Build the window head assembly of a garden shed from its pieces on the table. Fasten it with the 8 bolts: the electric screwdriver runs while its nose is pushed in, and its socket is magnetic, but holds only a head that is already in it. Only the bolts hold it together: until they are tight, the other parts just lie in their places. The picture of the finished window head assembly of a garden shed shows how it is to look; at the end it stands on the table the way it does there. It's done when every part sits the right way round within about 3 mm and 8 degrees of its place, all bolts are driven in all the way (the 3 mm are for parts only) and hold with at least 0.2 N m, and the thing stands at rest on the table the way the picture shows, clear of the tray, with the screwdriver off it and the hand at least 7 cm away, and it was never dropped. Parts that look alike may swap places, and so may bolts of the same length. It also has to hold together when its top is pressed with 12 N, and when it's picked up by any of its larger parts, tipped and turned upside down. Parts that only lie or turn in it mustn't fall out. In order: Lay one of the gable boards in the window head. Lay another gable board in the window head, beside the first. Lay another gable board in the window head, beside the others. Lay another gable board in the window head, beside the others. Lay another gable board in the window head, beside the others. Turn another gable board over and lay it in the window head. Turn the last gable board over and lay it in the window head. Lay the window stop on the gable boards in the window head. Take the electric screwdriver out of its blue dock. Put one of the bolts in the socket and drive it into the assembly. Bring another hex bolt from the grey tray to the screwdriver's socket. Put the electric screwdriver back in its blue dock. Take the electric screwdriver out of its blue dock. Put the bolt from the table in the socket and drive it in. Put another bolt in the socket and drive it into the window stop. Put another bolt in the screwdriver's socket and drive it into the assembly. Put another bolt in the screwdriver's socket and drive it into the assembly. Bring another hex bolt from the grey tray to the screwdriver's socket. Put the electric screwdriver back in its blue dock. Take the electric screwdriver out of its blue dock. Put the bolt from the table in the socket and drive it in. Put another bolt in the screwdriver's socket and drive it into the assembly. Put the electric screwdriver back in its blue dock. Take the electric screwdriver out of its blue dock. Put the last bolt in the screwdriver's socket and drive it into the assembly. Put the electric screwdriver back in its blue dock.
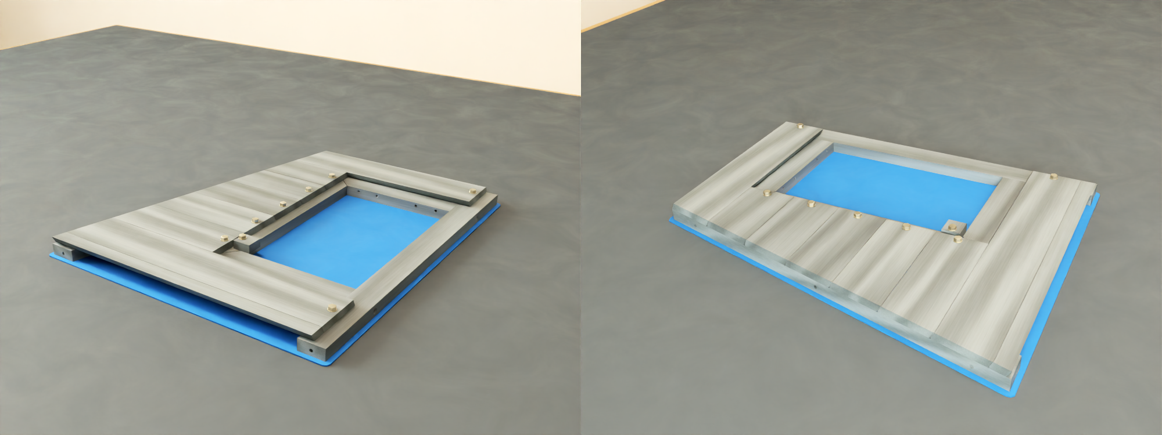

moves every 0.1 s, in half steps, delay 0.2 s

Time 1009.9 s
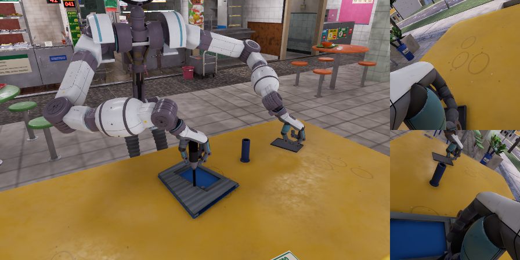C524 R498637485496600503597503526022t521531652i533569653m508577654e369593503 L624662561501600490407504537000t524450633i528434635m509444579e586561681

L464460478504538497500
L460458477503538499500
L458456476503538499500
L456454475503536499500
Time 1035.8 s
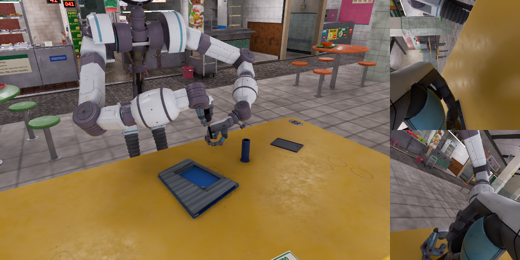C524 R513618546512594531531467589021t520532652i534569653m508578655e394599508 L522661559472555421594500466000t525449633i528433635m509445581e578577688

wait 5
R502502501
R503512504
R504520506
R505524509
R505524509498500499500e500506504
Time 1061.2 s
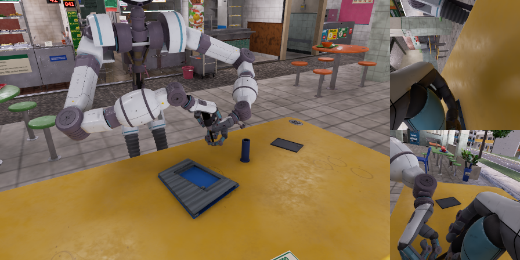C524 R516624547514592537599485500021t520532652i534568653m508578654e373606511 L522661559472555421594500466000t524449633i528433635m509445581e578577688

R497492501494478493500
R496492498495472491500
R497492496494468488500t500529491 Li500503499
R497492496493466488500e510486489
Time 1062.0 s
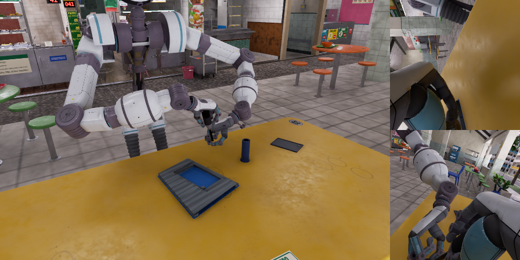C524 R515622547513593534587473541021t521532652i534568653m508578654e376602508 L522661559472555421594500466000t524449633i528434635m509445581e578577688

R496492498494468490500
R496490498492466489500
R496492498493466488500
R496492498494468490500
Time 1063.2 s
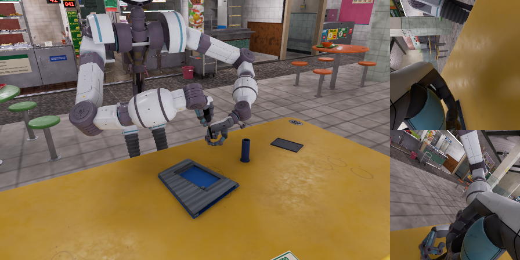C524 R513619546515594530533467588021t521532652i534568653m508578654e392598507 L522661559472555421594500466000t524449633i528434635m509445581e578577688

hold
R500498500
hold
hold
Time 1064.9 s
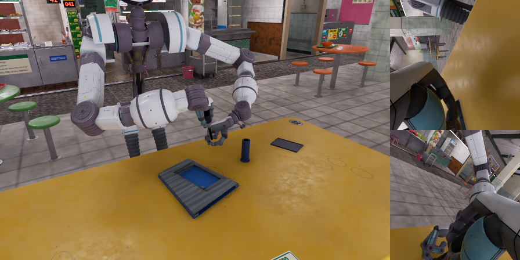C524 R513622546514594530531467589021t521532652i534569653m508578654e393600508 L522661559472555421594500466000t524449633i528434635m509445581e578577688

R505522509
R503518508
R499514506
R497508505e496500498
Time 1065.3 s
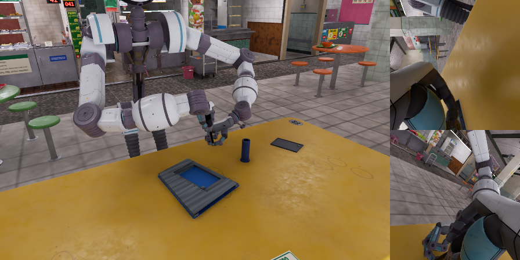C524 R515628548514594530531467589021t521532652i534569653m508578654e393602510 L522661559472555421594500466000t524449633i528434635m509445581e578577688

R496506505
R497502501
R499502497
R502502496
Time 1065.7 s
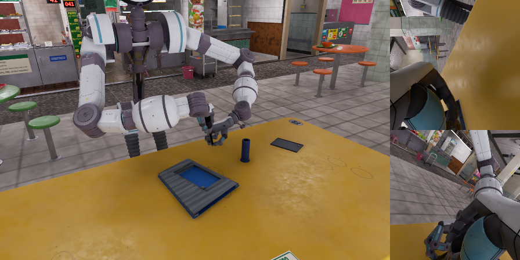C524 R514629549514594530531467589021t521532652i534569653m508578654e392603510 L522661559472555421594500466000t524449633i528434635m509445581e578577688

R504502497
R507500499
R506498501
R503498504
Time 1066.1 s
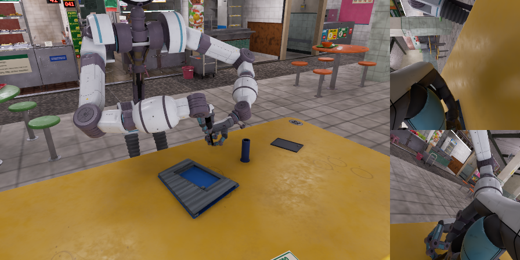C524 R515630549514594530531467589021t521532652i534569653m508578654e393603510 L522661559472555421594500466000t525449633i528434636m509445581e578577688

R500498504
R500498504
R498500504
R496498503
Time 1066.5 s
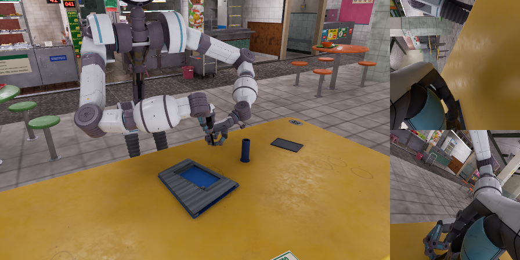C524 R515630549514594530531467589021t521532652i534569653m508578654e394603510 L522661559472555421594500466000t525449633i528434636m509445581e578577688

hold
R496498498
R496500498
hold
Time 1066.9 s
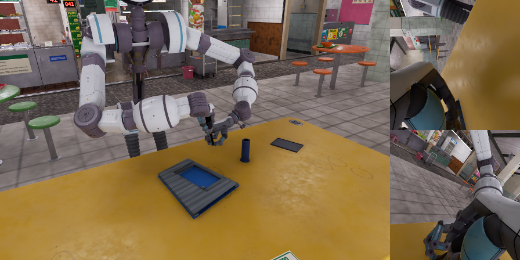C524 R515630549515594529532467589021t521532652i534569653m508578654e393603510 L522661559472555421594500466000t524449633i528434636m509445581e578577688

R499498497
R502498496
hold
R503498499
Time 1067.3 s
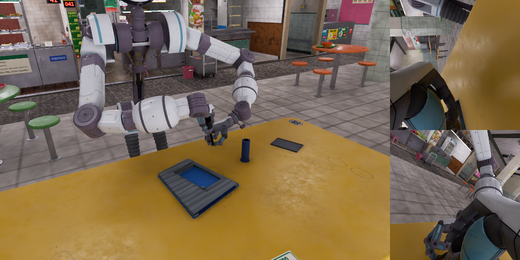C524 R515630549515594530531467589021t521532652i534569653m508578654e393603510 L522661558472555421594500466000t524449633i528434636m509445581e578577688

hold
R500496500
hold
R499496502
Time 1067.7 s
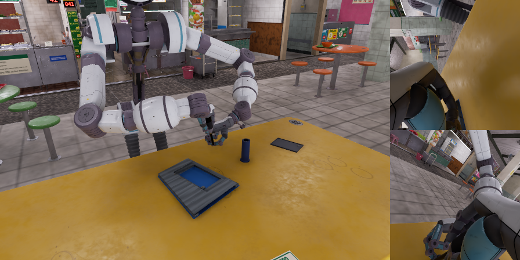C524 R515630549514594530531467589021t521532652i534569653m508578654e393603510 L522661558472555421594500466000t524449633i528434636m509445581e578577688

hold
Rt500529490
R498498499
hold
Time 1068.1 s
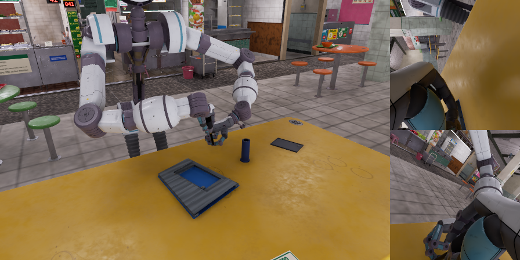C524 R515630549514594530531467589021t521532652i534569653m508578654e393603510 L522661559472555421594500466000t524449633i528434636m509445581e578577688

R497498501
hold
hold
R500498500
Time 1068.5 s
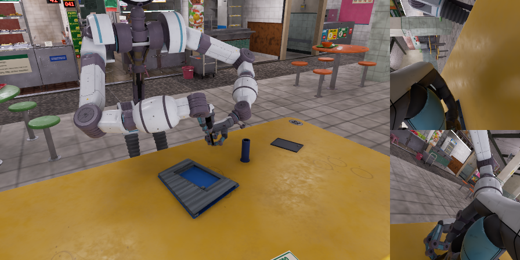C524 R515630549515594530531467589021t521532652i534569653m508578654e393603510 L522661559472555421594500466000t524449633i528434636m509445581e578577688

hold
hold
hold
R500500500
R502500501501502503500
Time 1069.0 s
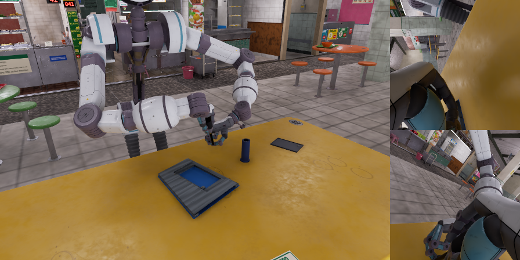C524 R515630549515594530531467589021t521532652i534569653m508578654e393603510 L522661559472555421594500466000t524449633i528434636m509445581e578577688

R504498502504514506500
R504498502504528511500i499497499
R501498503506534512500
R501496503506534512500e467504500
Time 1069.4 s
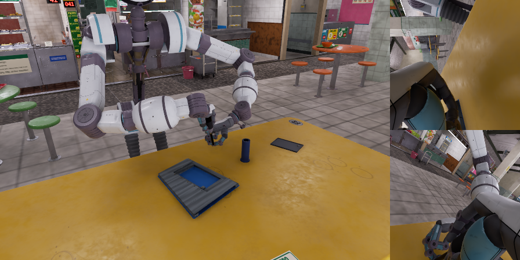C524 R515630549513594530545467583021t521532652i534569653m508578654e391604510 L522661559472555421594500466000t524449633i528434636m509445581e578577688

R501498503506534512500i499496499
R502500501508534511500
R502500501508534511500
R502498501506534512500e470498497
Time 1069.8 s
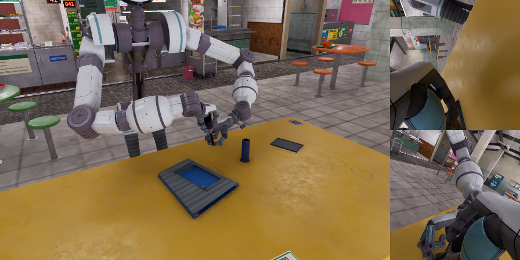C524 R516630550513594532568468566021t521532652i534569653m508578654e384605511 L522661559472555421594500466000t525449633i528434636m509445581e578577688

R503498504506534512500
R501498503506534512500
R500500500506534512500
R500498500506534510500
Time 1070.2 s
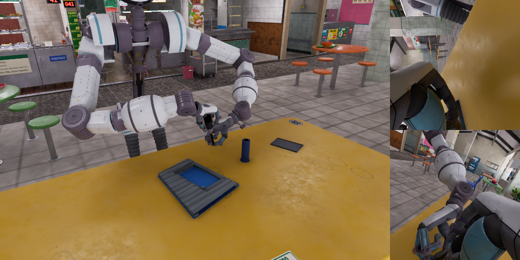C524 R516629550512594533583473548021t521532652i534569654m508578654e379605510 L522661559472555421594500466000t525449633i528434636m509445581e578577688

R500498500506534510500
R500500500506534512500
R502498501506534512500
R502498501506534512500e491504505
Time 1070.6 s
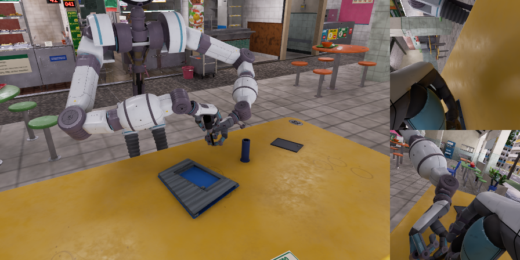C524 R516629550513593535595478524021t521532652i534569654m508578654e375606511 L522661559472555421594500466000t525449633i528434636m509445581e578577688

R503498499506534512500
R503500499506532512500
R502500501504526511500
R501500503501516507500
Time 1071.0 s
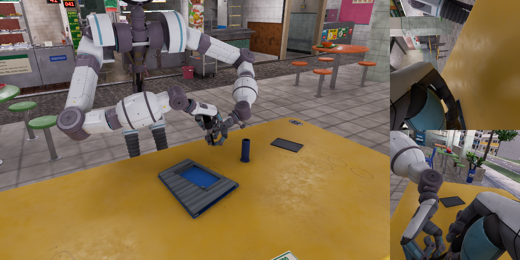C524 R517629550513592536599487498021t521532652i534569654m508578654e374607513 L522661559472555421594500466000t525449633i528434636m509445581e578577688

R499500502498498499500
R499500502496484494500
R500500500497486496500
hold
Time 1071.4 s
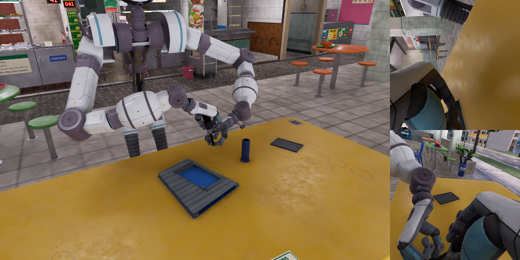C524 R517629550513592536599487497021t521532652i534569654m508578654e374608513 L522661559472555421594500466000t525449633i528434636m509445581e578577688

hold
hold
hold
R499498502
R498496499
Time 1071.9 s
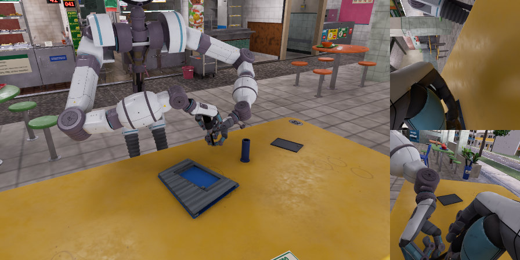C524 R517629550513592536599487499021t521532652i534569654m508578654e374607512 L522661559472555421594500466000t525449633i528434636m509445581e578577688

R499490497
R499484497
R497478496
R496478494 L499498502
R496480494
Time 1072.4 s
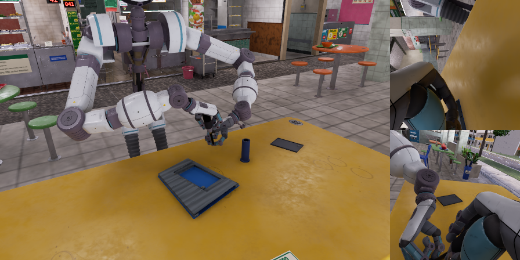C524 R517627549513593536599487499021t521532652i534569654m508578654e374606512 L522660559472555421594500466000t524449633i528434636m509445581e578577688

R498486495 L500502500
R500490496
R499494497
hold
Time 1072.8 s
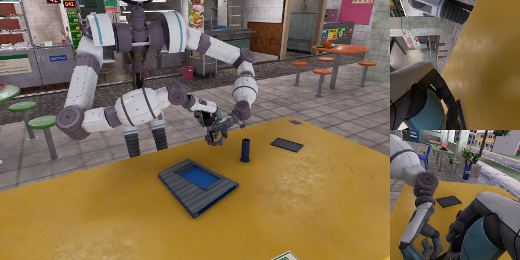C524 R516624548513592536599487499021t521532652i534569654m508578654e374605511 L522661559472555421594500466000t524449633i528434635m509445581e578577688

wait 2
Li501503498
Lt501495498i501505498m500499499
Li501505497m500499498
R500498500498500499500
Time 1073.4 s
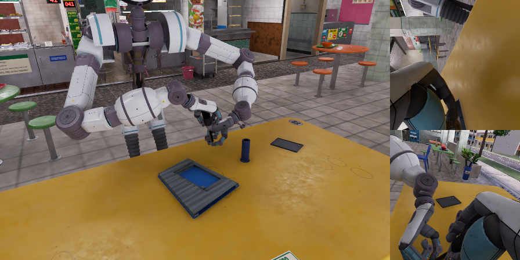C524 R516624548513592536599487499021t521532652i534569654m508578654e374605511 L522661559472555421594500466000t524449633i528434636m509445581e578577688

Li501505497
Lt501495497
R500498500500500500500
hold
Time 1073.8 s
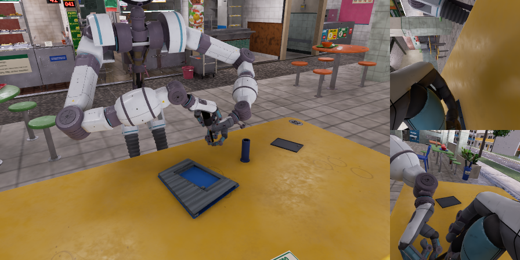C524 R516624548513593536599487499021t521532652i534569654m508578654e374605511 L522661559472555421594500466000t524449633i528434636m509444579e578577688

hold
Lm500500499
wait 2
Lt500496498i500504498
hold
Lm500500501
Ri499496498 Lt501497498
Lm500500502
Li501503498
Li501503498
hold
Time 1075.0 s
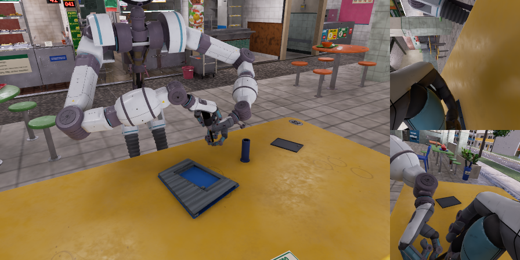C524 R516624548513593536599486499021t521532652i534569653m508578654e374605511 L522661559472555421594500466000t524449633i528434635m509445581e578577688

hold
hold
hold
hold
hold
hold
Lm500501501
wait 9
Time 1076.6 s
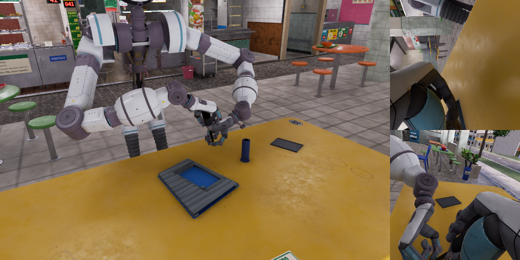C524 R516624548513593536599486499021t521532652i534569653m508578654e374605511 L522661559472555421594500466000t524449633i528434635m509445581e578577688

hold
hold
hold
hold
Rt499528491
hold
Ri499496499
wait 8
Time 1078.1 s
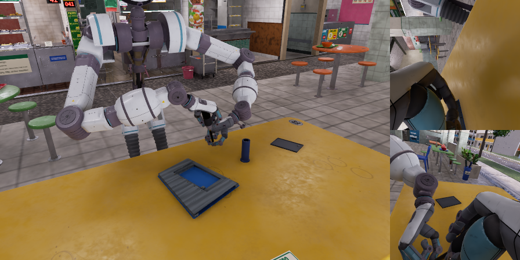C524 R516624548513593536599486499021t521532652i534569654m508578654e374605511 L522661559472555421594500466000t524449633i528434635m509445581e578577688

hold
hold
hold
hold
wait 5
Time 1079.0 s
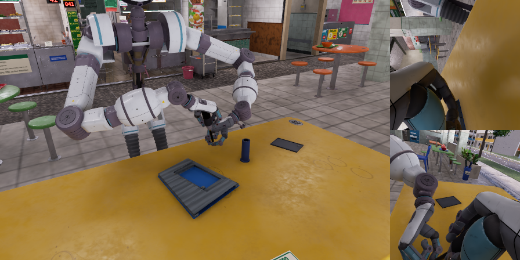C524 R516624548513593536599486499021t521532652i534569654m508578654e374605511 L522661559472555421594500466000t524449633i528434635m509445581e578577688

hold
hold
hold
hold
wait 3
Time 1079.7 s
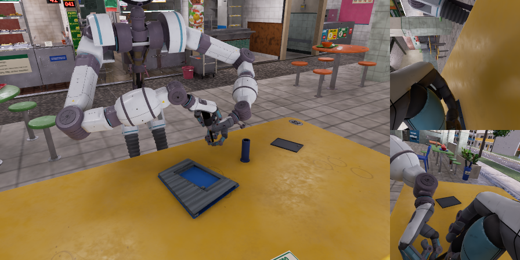C524 R516624548513593536599486499021t521532652i534569654m508578654e374605511 L522661559472555421594500466000t524449633i528434635m509445581e578577688

hold
hold
hold
hold
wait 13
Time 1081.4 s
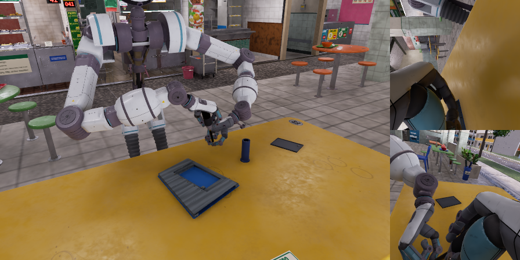C524 R516624548513593536599486499021t521532652i534569654m508578654e374605511 L522661559472555421594500466000t524449633i528434635m509445581e578577688

hold
hold
hold
hold
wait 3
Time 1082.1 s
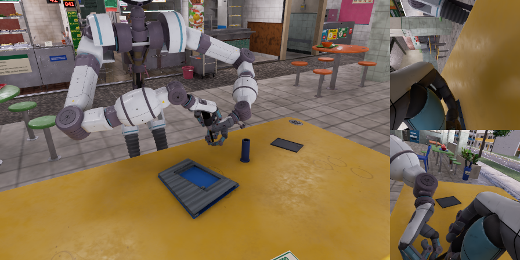C524 R516624548513593536599486499021t521532652i534569654m508578654e374605511 L522661559472555421594500466000t524449633i528434635m509445581e578577688

hold
hold
hold
hold
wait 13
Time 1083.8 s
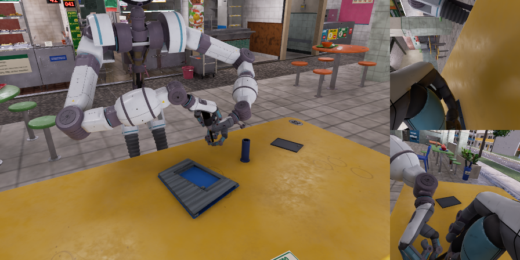C524 R516624548513593536599486499021t521532652i534569654m508578654e374605511 L522661559472555421594500466000t524449633i528434635m509445581e578577688

hold
hold
hold
hold
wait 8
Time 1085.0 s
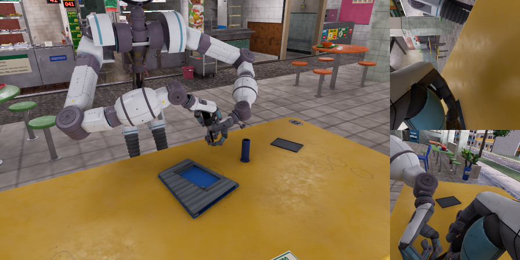C524 R516624548513593536599486499021t521532652i534569654m508578654e374605511 L522661559472555421594500466000t524449633i528434635m509445581e578577688

hold
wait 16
R498494499 Lt501492496i501507496m500500501e496506505
R497490496 Lt502485492i502514492
R496482489 Lt503480488i504518488m500499500e493510506
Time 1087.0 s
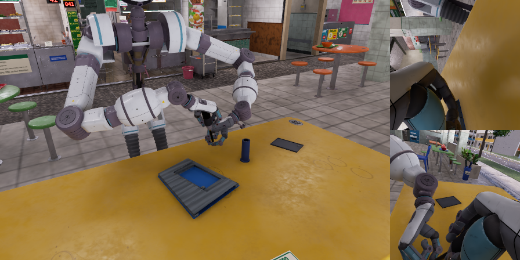C524 R516624548513593536599486499021t521532652i534569654m508578654e374605511 L522661559472555421594500466000t524449633i528434635m509445581e578577688

R494470484497498501500 Lt503481488i503518488m500499498
R490462464495496502500e499464473 Lt502492496i501508496m500500499
R486464440488492506500 L506500501502498501500t502492496m500501501e498504504
R486470418486490507500i499495498 L514500502510496502500i501508495m500501503
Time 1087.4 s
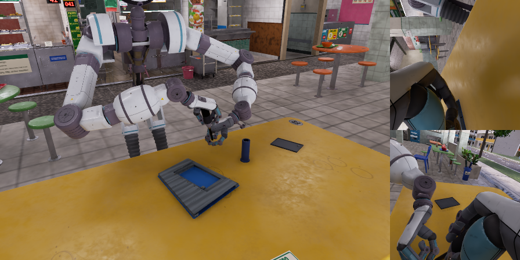C524 R515619544512593534599487501021t521532652i534569654m508578654e373601507 L522661559472555421594500466000t524447633i529436635m509444581e577578689

R488476408486490507500 L525496503518494504500i500508496
R488484404486490507500 L537488502524490505500
R487494401486490507500i499496498 L541486502530486507500m500500501
R486498403486492507500 L544480501532484508500t502494496i501506496
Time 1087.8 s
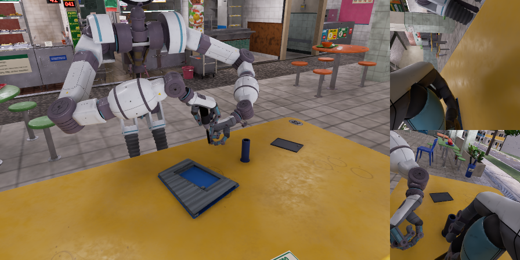C524 R512614524506597525599492509020t521532652i534568653m508578654e373591501 L528660559474563427596506472000t523447633i528436635m509445583e578576688

R487500405487492505500e501464485 L547472502532482508500t502494497m500500502
R487504405487490505500 L549468503532482508500t502493496i501507496
R487506405486490507500 L549466503532480508500t503489494i502511494m500500501
R487514405486492507500 L552468502530478507500m500500499
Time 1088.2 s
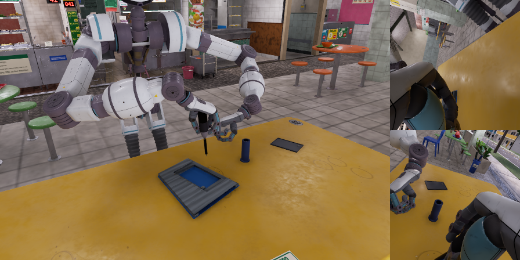C524 R509615503500599516599497517020t521532652i534569653m508578654e373584498 L538655560478578441598517487000t523448633i528436635m509445585e582569687

R489516406484490506500 L555464501528478507500t502490495i501509495
R492526419484490506500 L557466500528478507500t502492495
R494540442484492506500 L560468500526476506500t501499498i498502498m500500503
R497542465488494506500e508500497 L562468500524474505500t502506500i499493500m499500507
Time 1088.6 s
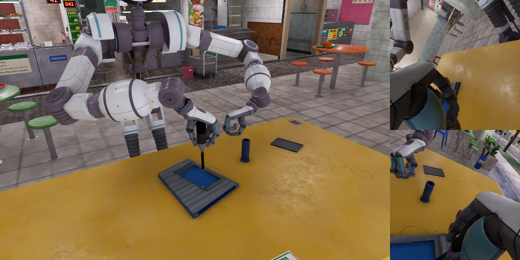C524 R506620483495600505597503524020t521532652i534569653m508578654e376580496 L550648562483588456597523508000t522448633i528436635m509445584e584562686

R498536486 L562468500525472503500t502509501i499490500
R499524497 L561474502523472502500m500500506
R499512502498500499500 L561478502521470503500m500500503
R501502503 L561484502521470503500
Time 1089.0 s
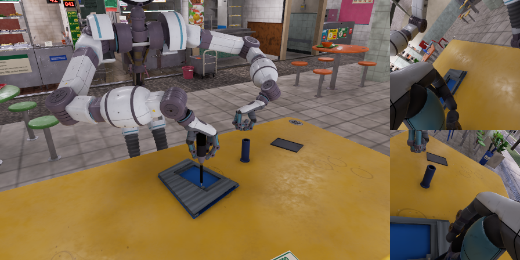C524 R505628478493600501596507527020t521532652i534569653m508578654e377582496 L564642562488595471592522532000t525455633i527428635m508446591e585557686

L563488499519470502500
L565494498517468501500
R500498500 L566498500515466501500
L565502502515466501500
